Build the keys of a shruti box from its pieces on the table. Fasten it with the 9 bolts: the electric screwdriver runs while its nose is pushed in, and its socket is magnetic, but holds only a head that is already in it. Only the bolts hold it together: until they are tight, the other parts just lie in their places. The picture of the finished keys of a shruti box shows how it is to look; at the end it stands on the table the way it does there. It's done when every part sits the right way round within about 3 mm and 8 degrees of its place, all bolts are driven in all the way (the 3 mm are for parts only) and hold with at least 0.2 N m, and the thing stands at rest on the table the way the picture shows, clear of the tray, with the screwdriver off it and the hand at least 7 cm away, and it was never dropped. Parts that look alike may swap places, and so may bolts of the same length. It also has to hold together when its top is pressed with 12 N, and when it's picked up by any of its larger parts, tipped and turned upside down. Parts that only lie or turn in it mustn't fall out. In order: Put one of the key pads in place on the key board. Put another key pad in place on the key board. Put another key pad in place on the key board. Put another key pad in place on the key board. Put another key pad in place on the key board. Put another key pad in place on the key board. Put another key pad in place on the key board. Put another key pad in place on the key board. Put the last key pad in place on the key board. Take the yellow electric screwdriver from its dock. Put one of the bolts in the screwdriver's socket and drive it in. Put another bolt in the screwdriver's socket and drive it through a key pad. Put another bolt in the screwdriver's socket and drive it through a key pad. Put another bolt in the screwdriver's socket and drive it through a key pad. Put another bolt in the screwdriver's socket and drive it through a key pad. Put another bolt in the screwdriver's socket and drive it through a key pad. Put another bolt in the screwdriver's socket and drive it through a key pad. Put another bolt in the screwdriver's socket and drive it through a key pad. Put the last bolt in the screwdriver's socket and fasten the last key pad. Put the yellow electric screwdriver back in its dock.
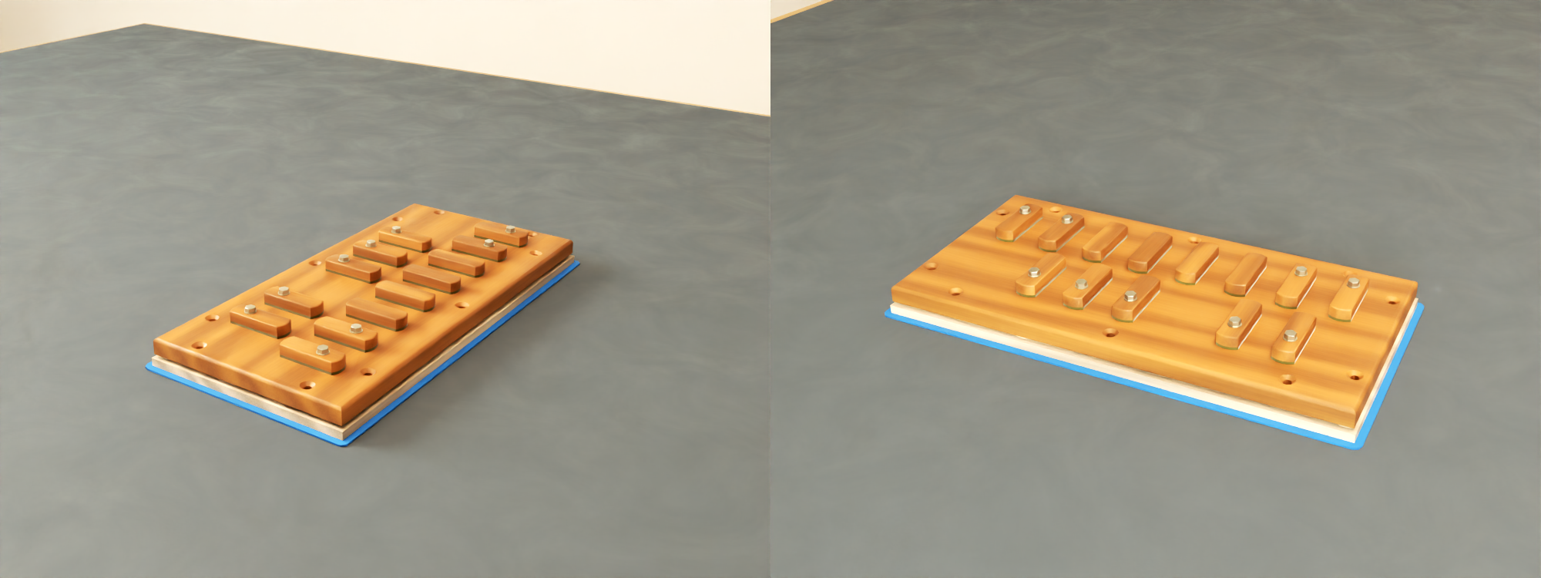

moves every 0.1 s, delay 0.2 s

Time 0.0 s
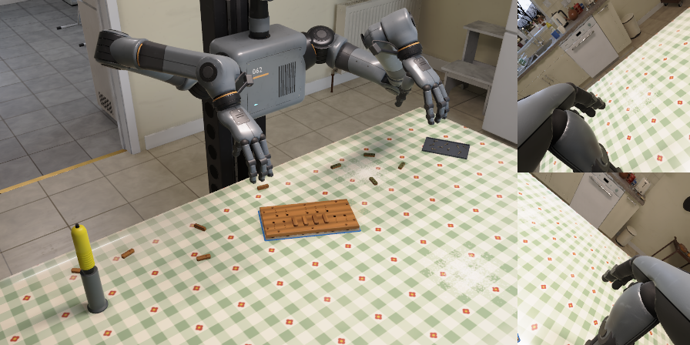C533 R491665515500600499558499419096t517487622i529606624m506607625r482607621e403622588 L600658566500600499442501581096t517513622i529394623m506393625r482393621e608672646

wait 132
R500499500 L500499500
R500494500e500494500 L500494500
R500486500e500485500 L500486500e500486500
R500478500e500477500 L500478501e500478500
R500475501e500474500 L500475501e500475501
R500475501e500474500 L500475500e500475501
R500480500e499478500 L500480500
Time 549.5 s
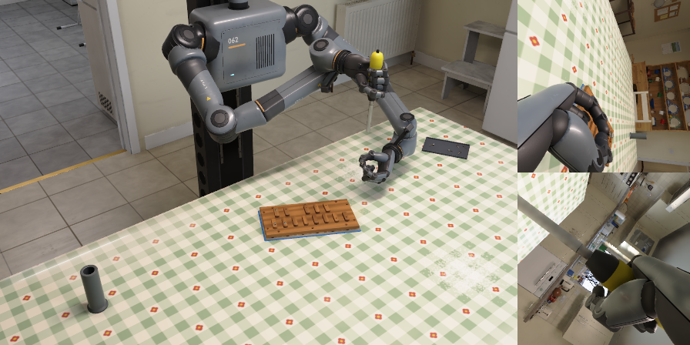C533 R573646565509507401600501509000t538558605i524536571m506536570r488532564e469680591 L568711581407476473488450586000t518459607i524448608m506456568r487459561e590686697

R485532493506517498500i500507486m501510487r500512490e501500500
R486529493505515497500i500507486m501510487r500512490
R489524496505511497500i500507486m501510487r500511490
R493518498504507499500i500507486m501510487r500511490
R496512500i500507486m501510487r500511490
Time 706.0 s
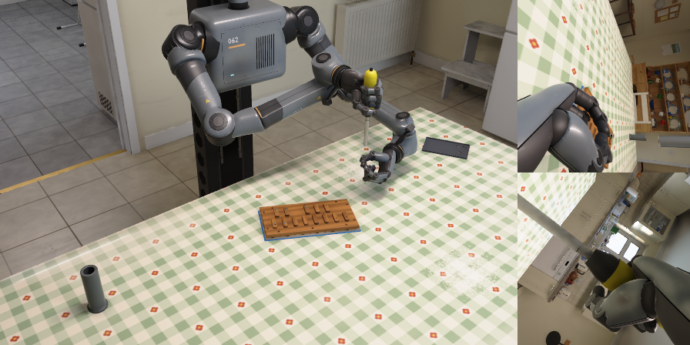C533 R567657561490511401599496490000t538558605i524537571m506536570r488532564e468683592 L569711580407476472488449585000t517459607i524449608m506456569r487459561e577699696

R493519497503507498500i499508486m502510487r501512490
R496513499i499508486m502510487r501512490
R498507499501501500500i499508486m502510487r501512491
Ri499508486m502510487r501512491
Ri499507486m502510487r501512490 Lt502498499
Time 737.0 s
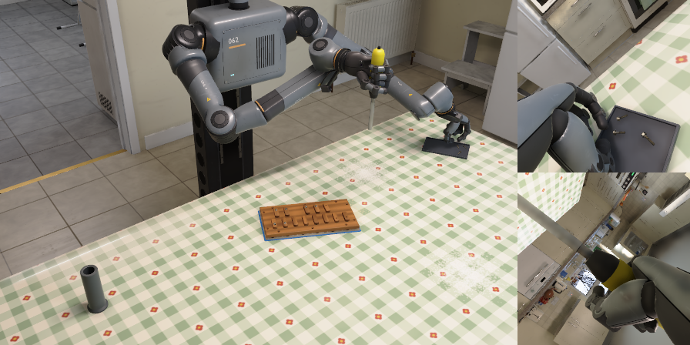C533 R576640566518501402598501518000t538558605i524537571m506536570r488532564e470681591 L663733652502600500415501447003t517468607i525440609m506456575r487460566e591683714

Ri499508486m502510487r501511490
Ri499508486m502510487r501511490
Ri499508486m502510487r501511490
Ri499508486m502510488r501511491
Ri499508486m502510488r501511491
Ri499508486m502510488r501511491
Ri499508486m502510487r501511490
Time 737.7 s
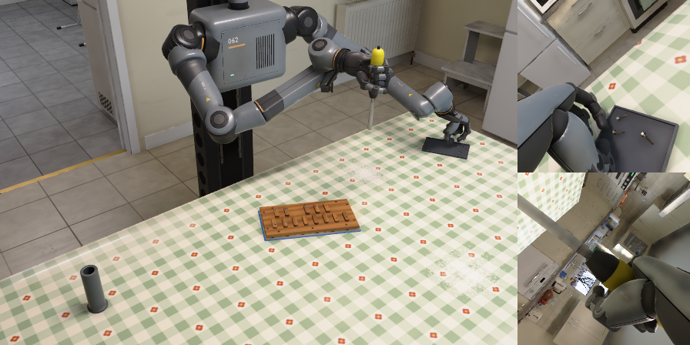C533 R576640566518501402598501518000t538558605i524537571m506536570r488532564e470681591 L663733652502600500415502447003t517468607i525440609m506456575r487460566e591684714

Ri499508486m502510487r501511490
Ri499508486m502510487r501511490
Ri499508486m502510487r501511491
Ri499508486m502510487r501511491
Ri499508486m502510488r501511491
Ri499508486m502510487r501511490
Ri499508486m502510487r501511490
Ri499508486m502510487r501511490
Ri499508486m502510488r501511490
Ri499508486m502510488r501511491
Ri499508486m502510488r501511491
Ri499508486m502510487r501511491
Ri499508486m502510487r501511490
Ri499508486m502510487r501511490
Ri499508486m502510487r501511490
Ri499508486m502510487r501511490
Ri499508486m502510487r501511491
Ri499508486m502510488r501511491
Ri499508486m502510488r501511491
Ri499508486m502510487r501511490
Ri499508486m502510487r501511490
Ri499508486m502510487r501511490
Ri499508486m502510487r501511490
Ri499508486m502510488r501511491
Ri499508486m502510488r501511491
Ri499508486m502510488r501511491
Ri499508486m502510487r501511490
Ri499508486m502510487r501511490
Ri499508486m502510487r501511490
Ri499508486m502510487r501511490 L500500500
Ri499508486m502510487r501511491 L502501500
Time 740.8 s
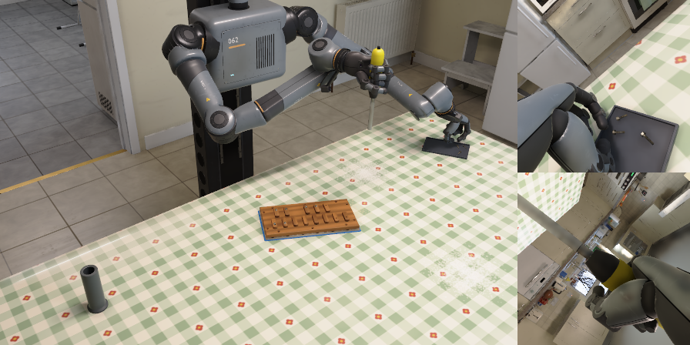C533 R576640566518501402598501518000t538558605i524537571m506536570r488532564e470681591 L663733652502600500415502447003t517468607i525440609m506456575r487460566e591683714

Ri499508486m502510488r501511491 L504502499500499500500
Ri499508486m502510488r501511491 L504502498
Ri499508486m502510487r501511490 L504503498500499500500
Ri499508486m502510487r501511490 L503503498500499500500
Ri499508486m502510487r501511490 L502504499
Ri499508486m502510487r501511490 L501505500
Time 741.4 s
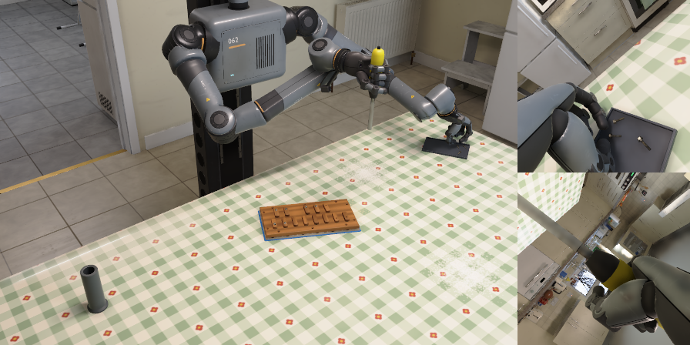C533 R576640566518501402598501518000t538558605i524537571m506536570r488532564e470681591 L665735651501600500416501446003t517468607i525440609m506456575r487460566e592684711

Ri499508486m502510487r501511491 L500505500
Ri499508486m502510488r501511491 L499505500
Ri499508486m502510488r501511491 L499505500
Ri499508486m502510487r501511490 L499499500
Ri499508486m502510487r501511490 Li500499501
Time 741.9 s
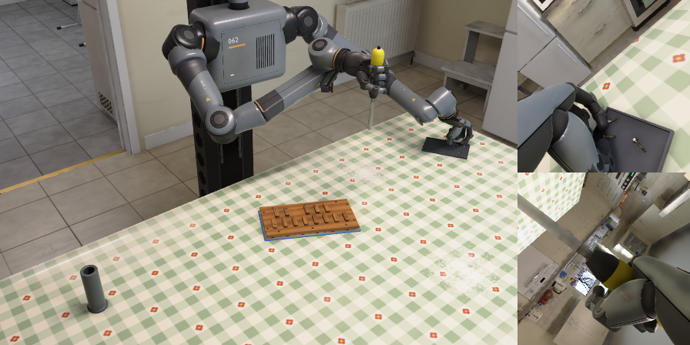C533 R576640566518501402598501518000t538558605i524537571m506536570r488532564e470681591 L665737651502600500416502445003t517468607i525440608m506456575r487460566e591684710

Ri499508486m502510487r501511490
Ri499508486m502510487r501511490 L500500501
Ri499508486m502510488r501511491
Ri499508486m502510488r501511491
Ri499508486m502510488r501511491
Ri499508486m502510487r501511490 L500500500500499500500
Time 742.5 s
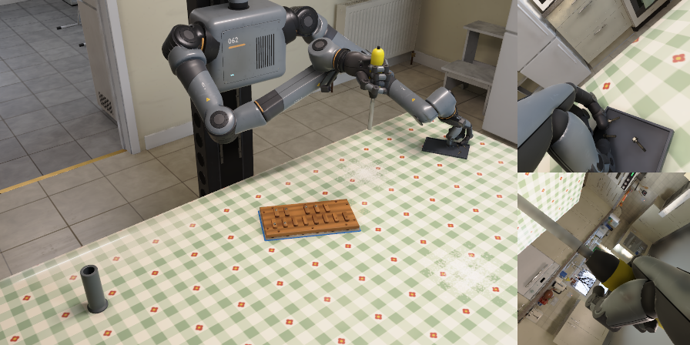C533 R576640566518501402598501518000t538558605i524537571m506536570r488532564e470681591 L665737651502600500416501445004t517468607i525439609m506456575r487460566e591684710

Ri499508486m502510487r501511490 L497499500500492500500
Ri499508486m502510487r501511490 L495498499500485500500
Ri499508486m502510487r501511490 L494498498500481500500
Ri499508486m502510487r501511491 L494499497500481501500
Ri499508486m502510487r501511491 L494499497500480500500
Ri499508486m502510488r501511491 L495499497500480500500
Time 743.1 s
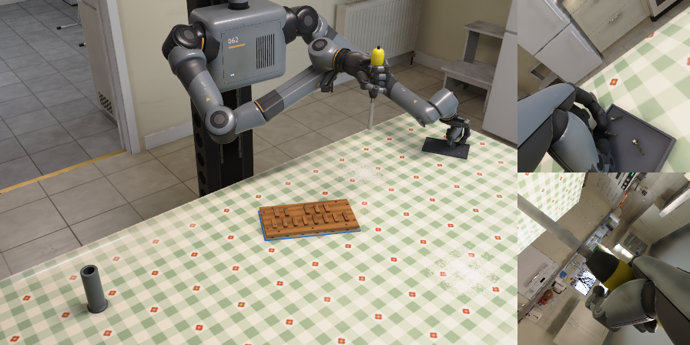C533 R576640566518501402598501518000t538558605i524537571m506536570r488532564e470681591 L663736650501600500431501428004t517468607i525439609m506456575r487460566e591686702

Ri499508486m502510488r501511490 L495499496500481500500
Ri499508486m502510487r501511490 L496499496500482500500
Ri499508486m502510487r501511490 L497499497501488500500
Ri499508486m502510487r501511490
Ri499508486m502510487r501511491 L499497501
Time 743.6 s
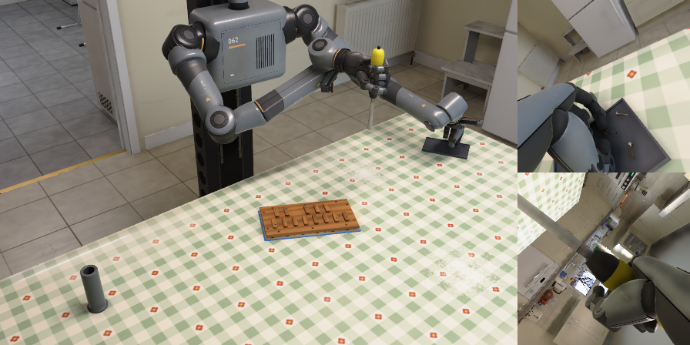C533 R576640566518501402598501518000t538558605i524537571m506536570r488532564e470681591 L660736647501600500459501409004t517468607i525439609m506456575r487460566e590686691

Ri499508486m502510488r501511491 L499493501
Ri499508486m502510488r501511491 L500490500
Ri499508486m502510487r501511490 L500489500
Ri499508486m502510487r501511490 L500492500
Ri499508486m502510487r501511490
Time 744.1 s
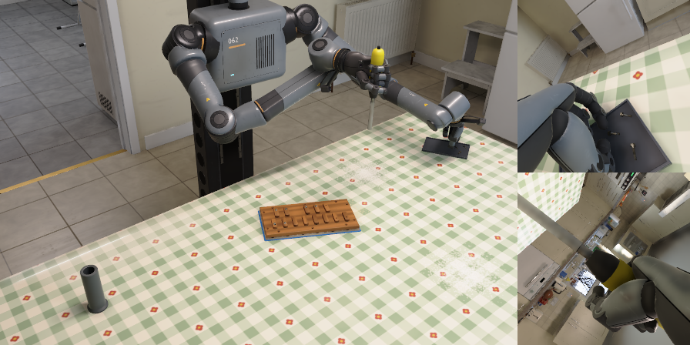C533 R576640566518501402598501518000t538558605i524537571m506536570r488532564e470681591 L660733647501600501460501408004t517468607i525439609m506456575r487460566e590685691

Ri499508486m502510487r501511490
Ri499508486m502510487r501511491
Ri499508486m502510488r501511491
Ri499508486m502510488r501511491
Ri499508486m502510487r501511490
Ri499508486m502510487r501511490
Ri499508486m502510487r501511490
Ri499508486m502510487r501511490
Ri499508486m502510488r501511491
Ri499508486m502510488r501511491
Ri499508486m502510488r501511491
Ri499508486m502510487r501511490
Ri499508486m502510487r501511490
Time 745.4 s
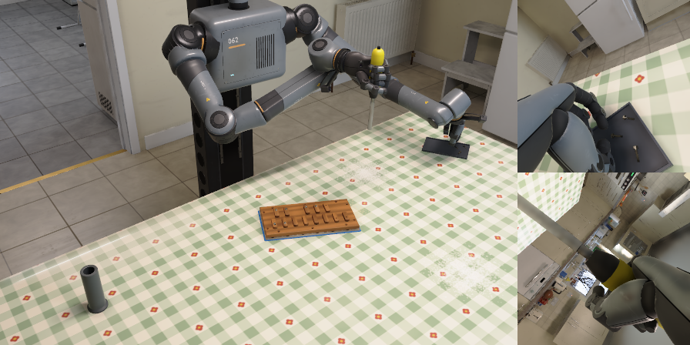C533 R576640566518501402598501518000t538558605i524537571m506536570r488532564e470681591 L660732647501600501460501408004t517468607i525439609m506456575r487460566e591685691

Ri499508486m502510487r501511490
Ri499508486m502510487r501511490
Ri499508486m502510487r501511491
Ri499508486m502510487r501511491
Ri499508486m502510488r501511491
Ri499508486m502510487r501511490
Ri499508486m502510487r501511490
Ri499508486m502510487r501511490
Ri499508486m502510488r501511491
Ri499508486m502510488r501511491
Ri499508486m502510488r501511491
Ri499508486m502510487r501511490
Ri499508486m502510487r501511490
Ri499508486m502510487r501511490
Ri499508487m502510487r501511490
Ri499508487m502510487r501511490
Ri499508487m502510487r501511491
Ri499508486m502510487r501511491
Ri499508486m502510487r501511491
Ri499508486m502510487r501511490
Ri499508486m502510487r501511490
Ri499508486m502510487r501511490
Ri499508486m502510487r501511490
Ri499508486m502510487r501511490
Ri499508486m502510487r501511490
Ri499508486m502510487r501511491
Ri499508486m502510487r501511491
Ri499508486m502510487r501511491
Ri499508486m502510487r501511490
Ri499508486m502510487r501511490
Ri499508486m502510487r501511490 L500495500500505500500
Ri499508486m502510487r501511490 L500490499500512500500e504498516
